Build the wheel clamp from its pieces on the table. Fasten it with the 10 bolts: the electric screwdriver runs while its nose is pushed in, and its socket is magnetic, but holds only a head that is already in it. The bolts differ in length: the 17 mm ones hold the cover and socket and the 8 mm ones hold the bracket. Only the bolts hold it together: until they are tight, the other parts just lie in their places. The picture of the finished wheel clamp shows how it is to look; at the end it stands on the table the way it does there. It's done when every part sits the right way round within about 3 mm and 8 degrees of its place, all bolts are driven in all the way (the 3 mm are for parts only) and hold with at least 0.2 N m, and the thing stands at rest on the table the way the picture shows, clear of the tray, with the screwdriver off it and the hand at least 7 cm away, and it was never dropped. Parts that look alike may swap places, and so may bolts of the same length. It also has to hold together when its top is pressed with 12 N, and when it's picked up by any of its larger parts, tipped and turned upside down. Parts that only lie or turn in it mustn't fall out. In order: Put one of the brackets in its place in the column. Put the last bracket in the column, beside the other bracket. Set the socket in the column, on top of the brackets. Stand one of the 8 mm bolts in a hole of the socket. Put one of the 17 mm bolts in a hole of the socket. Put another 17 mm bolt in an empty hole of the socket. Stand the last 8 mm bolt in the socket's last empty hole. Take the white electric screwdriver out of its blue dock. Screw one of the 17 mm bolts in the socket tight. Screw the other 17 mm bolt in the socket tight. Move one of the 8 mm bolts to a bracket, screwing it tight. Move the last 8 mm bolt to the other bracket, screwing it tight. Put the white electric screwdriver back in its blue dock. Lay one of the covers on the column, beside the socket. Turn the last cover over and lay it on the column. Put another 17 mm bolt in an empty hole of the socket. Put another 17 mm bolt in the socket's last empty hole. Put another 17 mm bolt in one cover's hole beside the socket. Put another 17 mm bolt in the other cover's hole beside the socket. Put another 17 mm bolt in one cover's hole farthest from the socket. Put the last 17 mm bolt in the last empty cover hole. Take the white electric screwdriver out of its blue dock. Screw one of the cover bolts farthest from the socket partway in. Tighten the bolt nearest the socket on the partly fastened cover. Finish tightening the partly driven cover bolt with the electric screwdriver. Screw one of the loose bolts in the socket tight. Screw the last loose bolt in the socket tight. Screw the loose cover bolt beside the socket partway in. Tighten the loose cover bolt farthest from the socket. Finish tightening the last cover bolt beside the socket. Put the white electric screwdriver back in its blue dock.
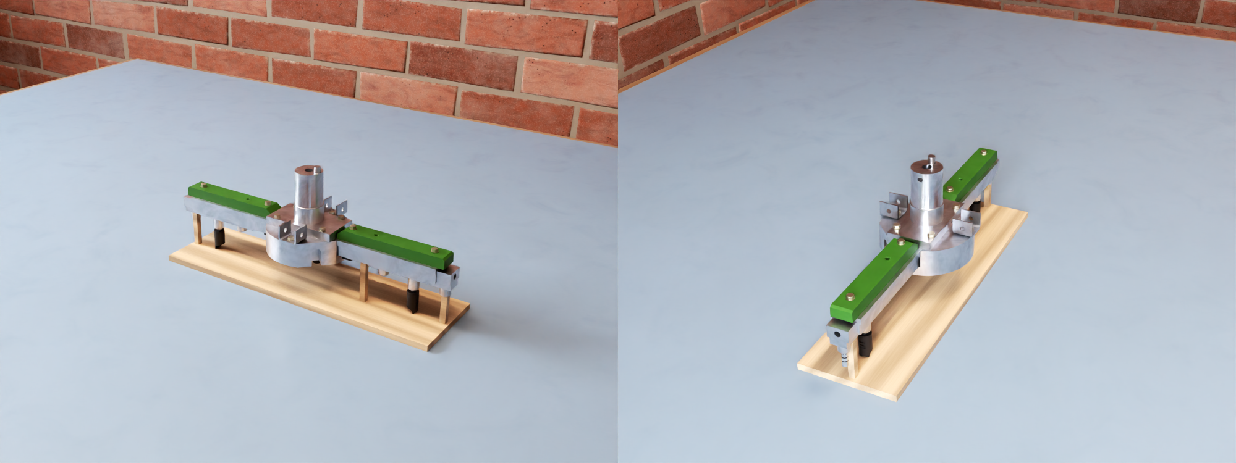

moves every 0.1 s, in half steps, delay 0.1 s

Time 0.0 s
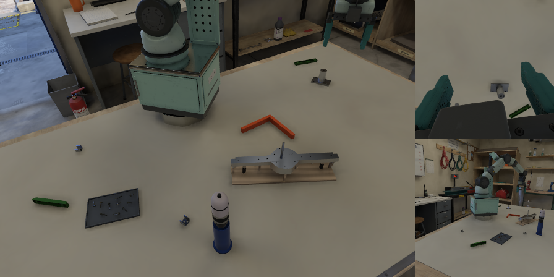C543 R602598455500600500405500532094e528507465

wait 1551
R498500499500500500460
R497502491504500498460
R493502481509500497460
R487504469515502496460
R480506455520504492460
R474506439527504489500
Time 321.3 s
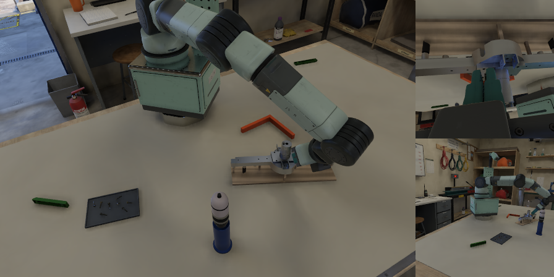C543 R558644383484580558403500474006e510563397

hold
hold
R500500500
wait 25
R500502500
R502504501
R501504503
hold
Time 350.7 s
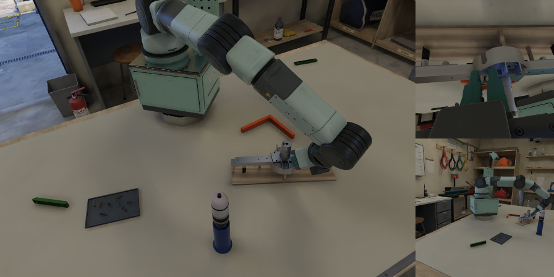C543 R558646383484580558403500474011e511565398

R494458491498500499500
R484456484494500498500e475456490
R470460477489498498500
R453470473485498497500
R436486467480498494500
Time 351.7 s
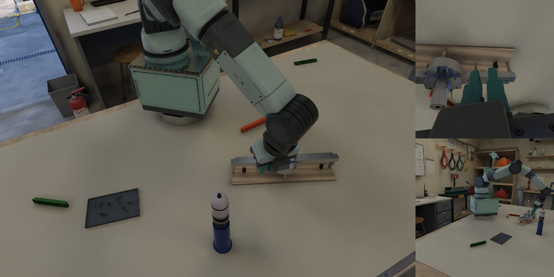C543 R530637368491595530404500471011e488535395

R397514470471498493500
R399512471470498492500e432452515
R400512474471498493500
R402514478472498491500
R400516481472498491500
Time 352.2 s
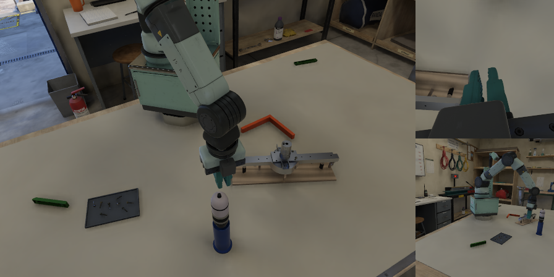C543 R502640360499600503405500469011e470521398

R402514485472498491500
R400514488470498492500
R399514492470498492500
R403514497472500491500
R402514499472500491500
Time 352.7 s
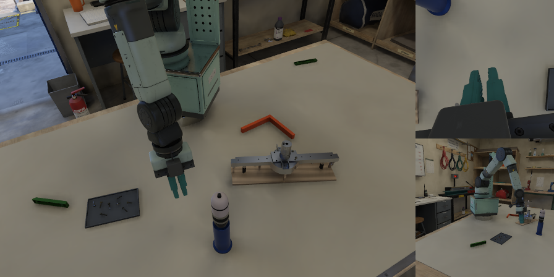C543 R475645357508597476405500467011e459514403

R400516502471498490500
R398518504471498490500
R401518508470498492500
R403518512470498492500
R405516513471498490500e422546486
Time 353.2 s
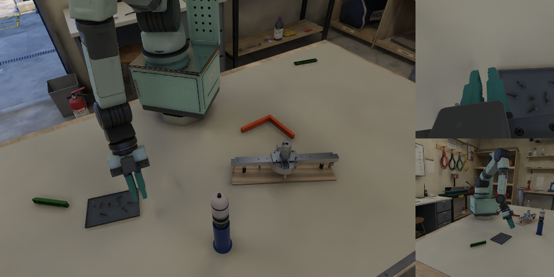C543 R448649358518586452406500466011e451518400

R413516514472498491500
R425518515477498492500
R435522514480500494500
R457524510486500496500
R471526507491500496500
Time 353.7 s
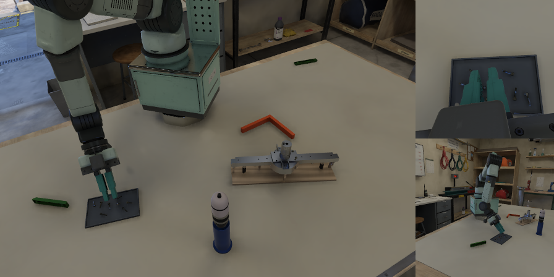C543 R427654362525572435406500465011e430531398

R485522504
R493514500498500499500
R498508499
hold
hold
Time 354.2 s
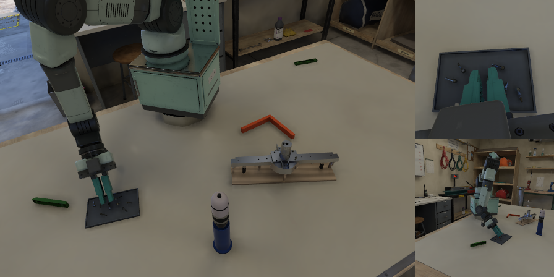C543 R424659363526569433407501464011e424538398

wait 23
R500502500
R498506499499500502500
R497510498
R497510498
R498510499
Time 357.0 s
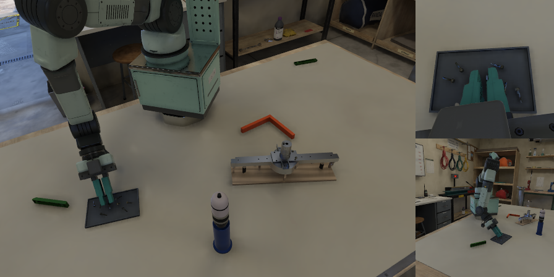C543 R423660362526569432407500464011e424539398

hold
R500504500
R500504500
R499504502
hold
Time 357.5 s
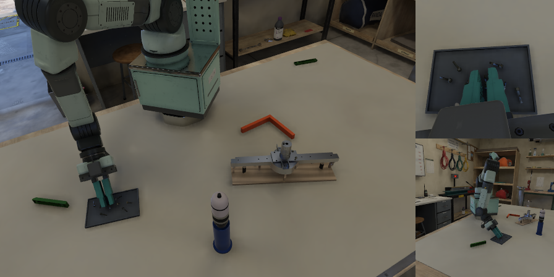C543 R423662362526569432407500464011e423541397

R500502500
hold
R500500500
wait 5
R500500500500500500489
hold
hold
hold
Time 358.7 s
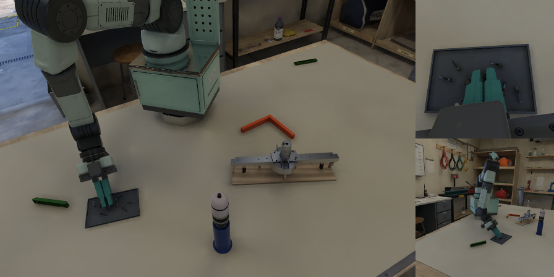C543 R423662362526569432407500464006e423541397

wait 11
R500496500
R500492500
R506486499502504501500
R516480498504506501500
R529476496511510502500
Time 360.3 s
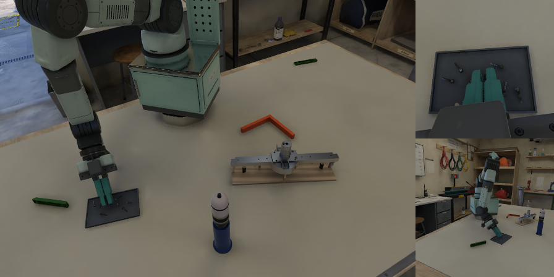C543 R424660362524570432406500466006e424539397

R545474494517516504500
R562474491521524504500
R576478491526530505500
R586482490528534505500
R588484491529536503500
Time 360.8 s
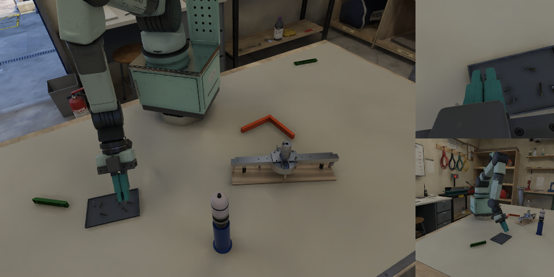C543 R440653360508582443401501486006e443526397

R593484495532536500500
R598482498533536498500
R601482500534538496500
R602484506533538493500
R600484512533538491500
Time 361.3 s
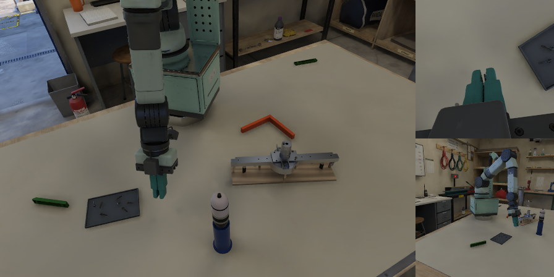C543 R466649360494595470402501522006e473516402

R601484515532538488500
R601482517532538485500
R603482519531538482500e512504501
R603482523529540478500
R602482527528540476500
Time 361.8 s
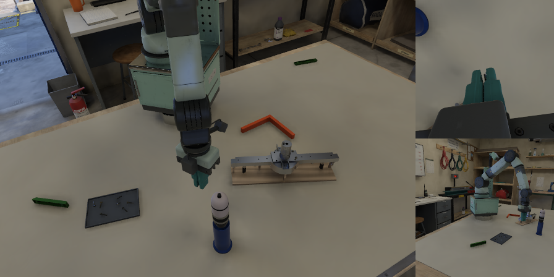C543 R494644365501600501417501556006e485515406

R601482532527540475500
R600482534525540473500
R601482536523540470500
R600482538521542468500
R593484541518540469500
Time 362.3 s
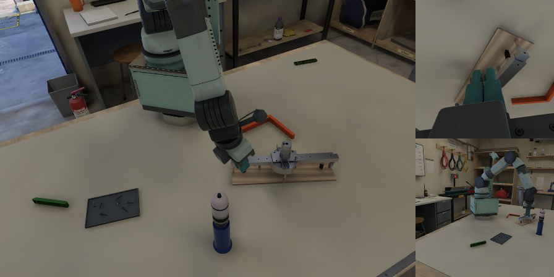C543 R522639375530593519445501583006e484516404

R583492539515536471500
R567500533510530475500
R550510526506524480500
R531520518504516486500
R515526510503508492500
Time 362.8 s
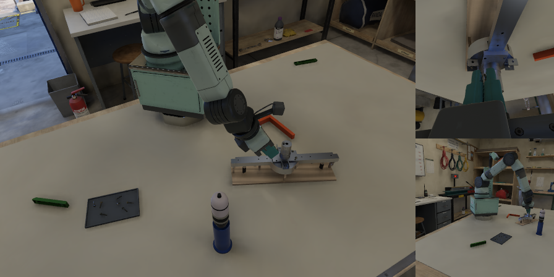C543 R541638384555582517470500596006e476520400

R505526503499504497500
R500524500
R499518502500500500500
R497512501
hold
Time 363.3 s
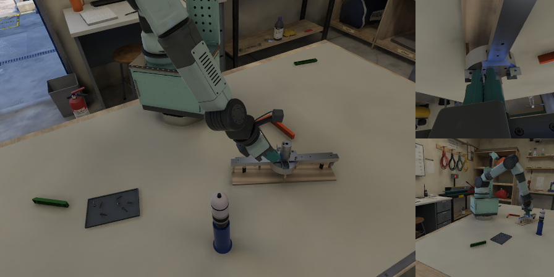C543 R542644385558580516473500596006e472527395

R498502499
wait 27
R500502500
R500504500
R500504500
hold
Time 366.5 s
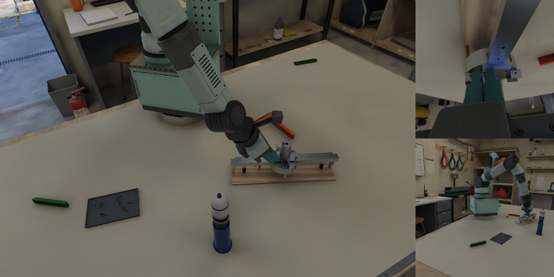C543 R542645385558580516473500596006e472528394

R500502500
hold
R500502500
R498504499
R500504500
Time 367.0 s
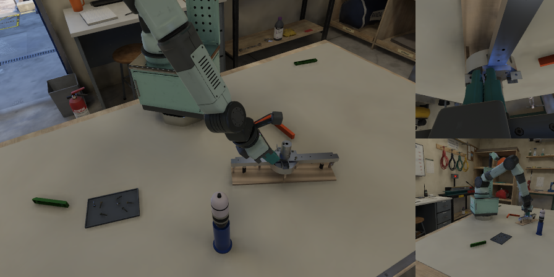C543 R542646385558580516473500596006e472528394

R500504500
hold
R500502500
R501504498
R501504498
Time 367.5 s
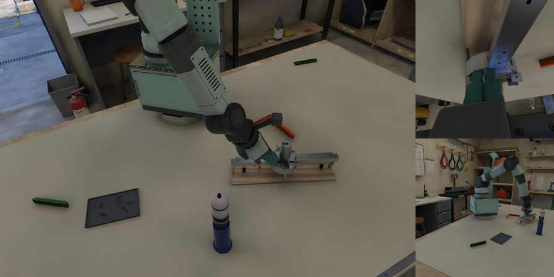C543 R542646385558580516473500596006e471529394

R500504500
hold
R500502500
R500500500
hold
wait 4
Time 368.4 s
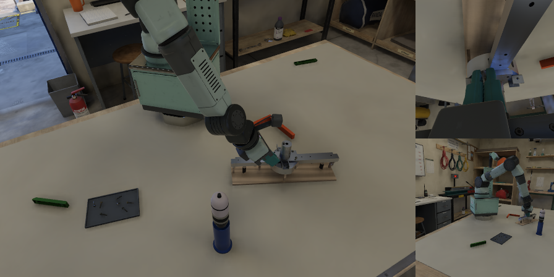C543 R542647385558580516473500596006e472530393

hold
hold
hold
hold
hold
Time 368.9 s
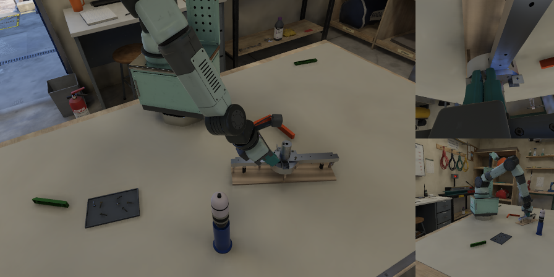C543 R542647385558580516473500596006e472530393

hold
hold
hold
hold
hold
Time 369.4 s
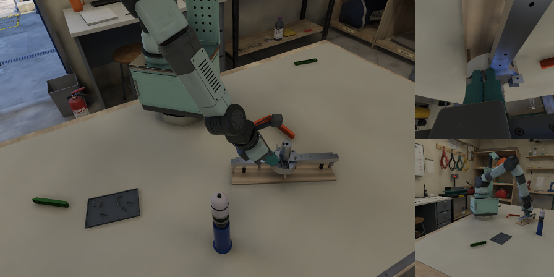C543 R542647385558580516473500596006e472530393

hold
hold
hold
hold
hold
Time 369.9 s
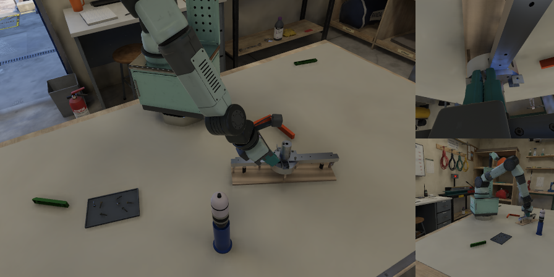C543 R542647385558580516473500596006e472530393

R500500500500500500514
R500500500500500500505
hold
hold
hold
hold
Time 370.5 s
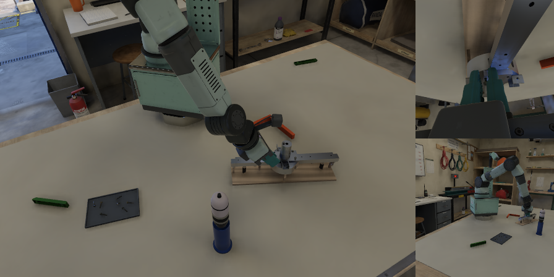C543 R542647385558580516473500596011e472530393

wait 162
R500498500
R497494501
R496488499
R491478496
R484472492500498500503
R467474485499496502500
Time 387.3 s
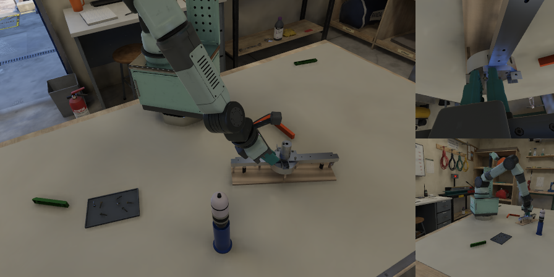C543 R541644384558580516473500596011e471527395

R452480478499496502500
R432488469499494504495
R421498464499492504500
R410508461499492504500
R406514461498492506500
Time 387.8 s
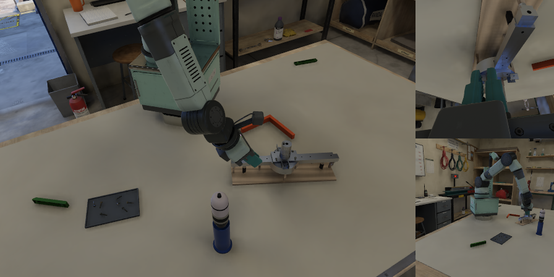C543 R526640377555582518468501595008e467522398

R402516463498490506500
R400516466498490506500
R397516470498490503500
R401516475498490503500
R396516479498492506500
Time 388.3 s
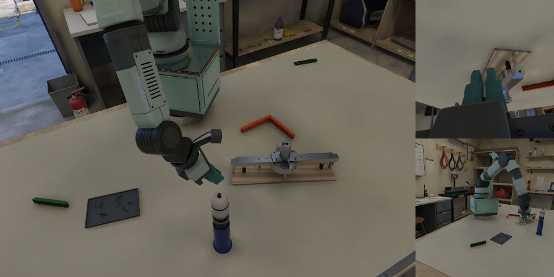C543 R500644367549584521460501592008e457525396

R395516480498492506500
R395514485497490505500
R399514490497490505500
R399514492498492506500
R396516493498492506500
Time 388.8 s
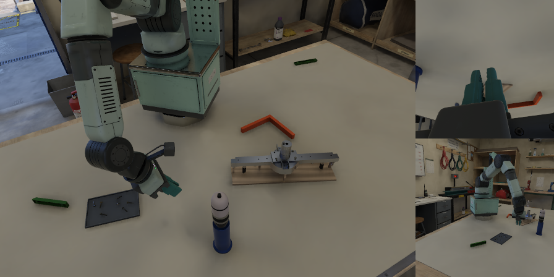C543 R471648362543587523452501588008e446529395

R394516496497490505500
R395516502497490505500
R403516505497492505500
R410518505498492503500
R425520505498492503500
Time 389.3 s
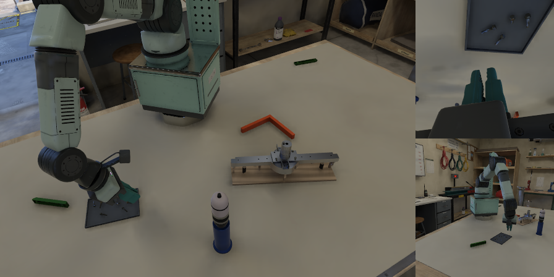C543 R443652362537590524445501584008e434535395

R442522507499494504500
R459522504
R476522500499498502500
R490518501
R497512501
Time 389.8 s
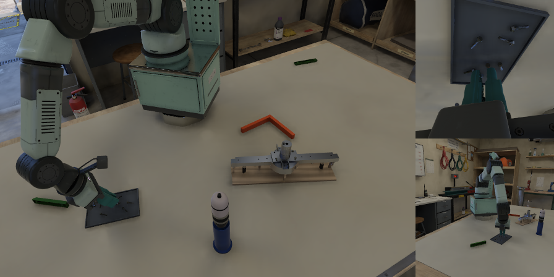C543 R428658362534591525441500581008e428541395

R498506499
hold
hold
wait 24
R502500501
R505500503
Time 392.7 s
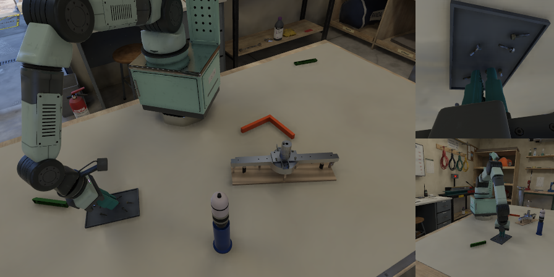C543 R428660362534591525441500581008e428543395

R508502506
R510502507
R510500507500498500500
R507500507
R509502508
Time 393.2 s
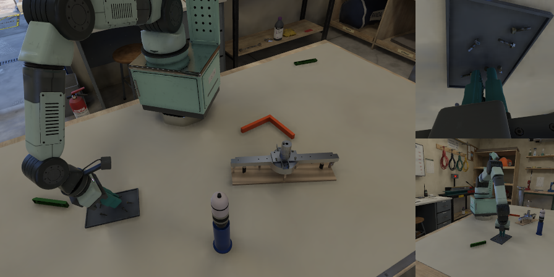C543 R430660364534591525441500580008e428541395

R509502508
R509500508500498500500
R507500507
R506502509
R506502509
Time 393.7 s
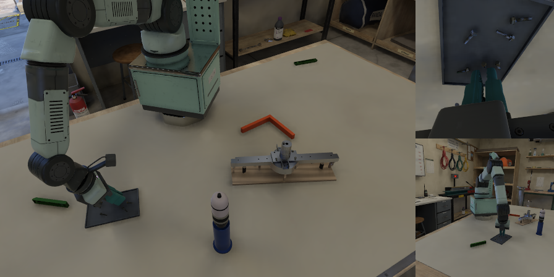C543 R432660366533591525440500580008e429540395

R504504505
R503506502
R502508501
R500506500
R500506500
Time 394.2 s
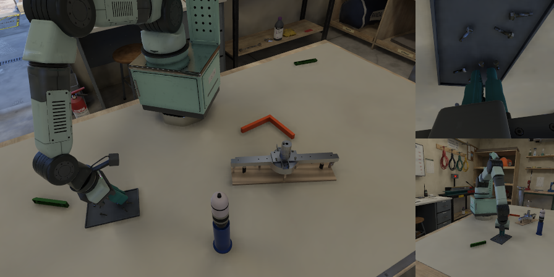C543 R433662367533591525440500580008e429540395

hold
R501504498
hold
R500504500
hold
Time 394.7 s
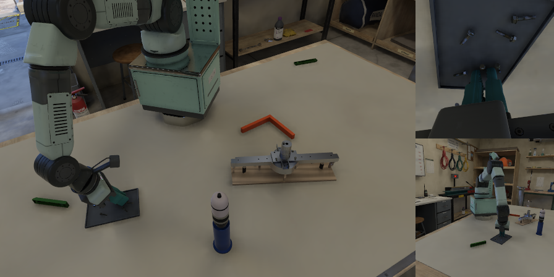C543 R433663367533591525440500580008e429541395

R498502499
R500500500
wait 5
R500500500500500500492
hold
hold
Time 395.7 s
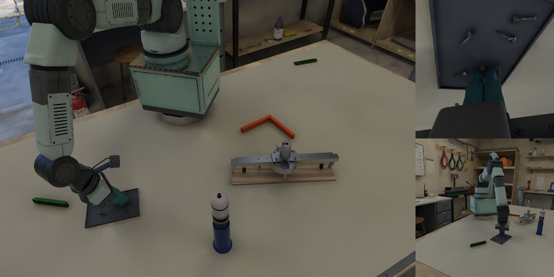C543 R433663367533591525440500580002e429541394

hold
hold
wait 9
R500498500
R500494500
R498488499
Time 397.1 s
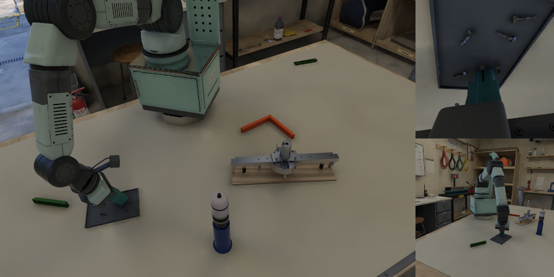C543 R433663367533591525440500580001e429541395

R497484498500506500500
R495480497500512500500
R494480494500522500500
R492484490500530500500
R490494486500536500500
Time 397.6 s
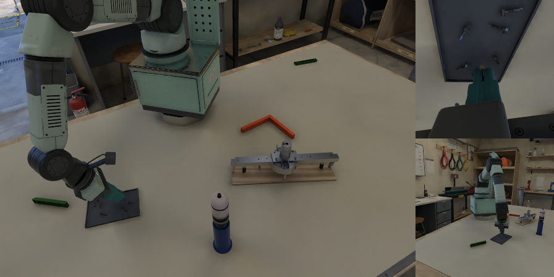C543 R432658366536591521450500587001e428538396

R490502486500538500500
R492510490500532500500
R493514493500524500500
R496516495500516500500
R498514496500508500500
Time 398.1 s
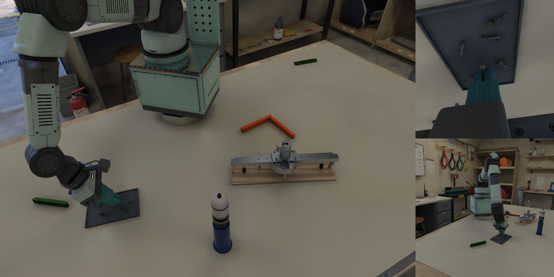C543 R429660363540591510477500597001e425538398

R498512499
R500508500
hold
hold
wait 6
R500502500
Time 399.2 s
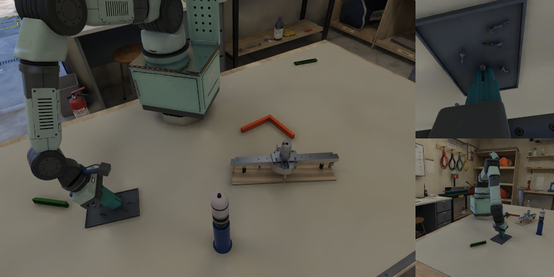C543 R429662363541591509479500598001e424540397

R500504500
R500506500
hold
R500504500
R500504500
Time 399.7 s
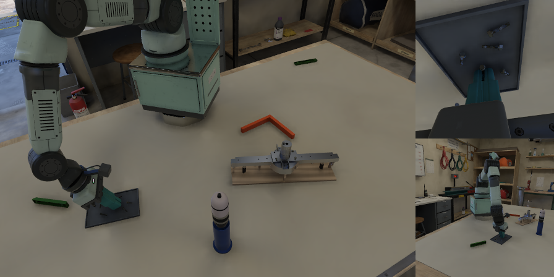C543 R429663363541591509479500598001e424541397

R500500500
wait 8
R500500500500500500514
R500500500500500500510
hold
hold
hold
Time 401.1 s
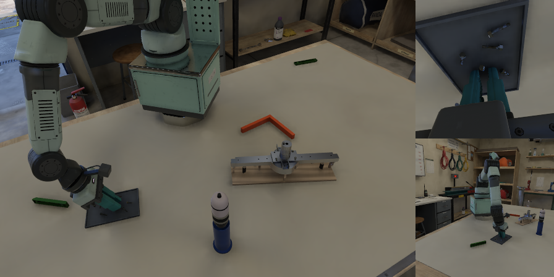C543 R429663363541591509479500598011e424541397

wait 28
R500498500
R500494500
R498486499499500497500
R497480498501500491500
R491476496504500483500
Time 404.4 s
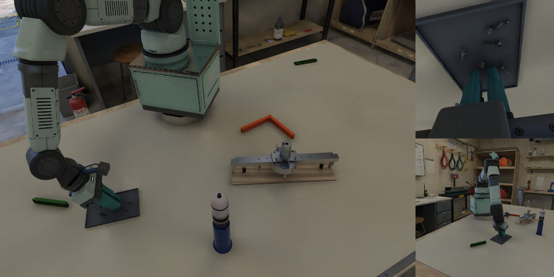C543 R429661363542590509479500598011e423540398

R486474496506500473500
R483474493507500464500
R478480490508502455500
R476488489509502451500
R477500494507500457500
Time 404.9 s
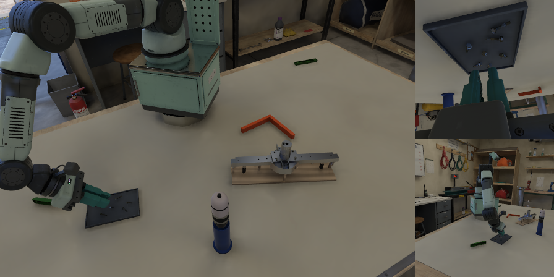C543 R424655361568572514480500598011e413550400

R483508496506500466500
R489514498503500478500
R493518500502500487500
R497516501502500494500
R500512500
